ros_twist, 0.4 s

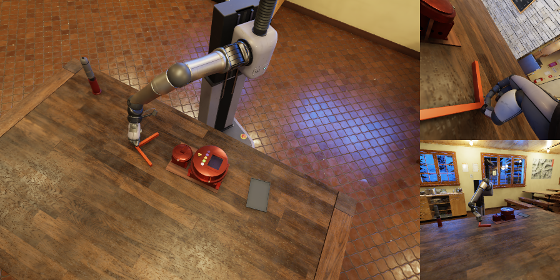R 68 -632 46, 3 -2 -100, 79 -61 3, 0, tips 15 34 90, 16 44 91, 6 37 56, -9 35 50. Base. Camera 736 -787 1168, -39 35 -85, 54 84 10

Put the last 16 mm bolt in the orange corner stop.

twist: {linear: {x: 0.000, y: -0.001, z: -0.021}, angular: {x: 0.00, y: 0.00, z: 0.00}}
gripper: {position: 0.000}
thumb: {thumb_x: 0.000, thumb_y: 0.000, thumb_z: 0.000}
index: {index_x: 0.000, index_y: 0.000, index_z: 0.000}
middle: {middle_x: 0.000, middle_y: 0.000, middle_z: 0.000}
ring: {ring_x: 0.000, ring_y: 0.000, ring_z: 0.000}
cmd_vel: {linear: {x: 0.000, y: 0.000}, angular: {z: 0.000}}
